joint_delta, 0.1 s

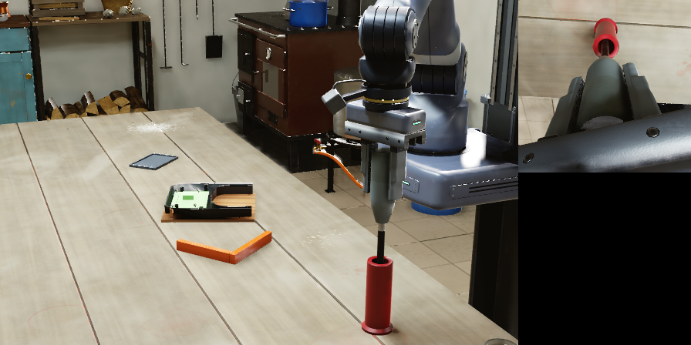R joints -50 51 51 0 77 -150, 436 452 228, 0 0 -100, 34 -94 0, 37. Torso joints 510. Base. Camera 999 1424 604, -34 -89 -30, -93 36 -1

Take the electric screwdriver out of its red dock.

R502473491497532509490 B500500500
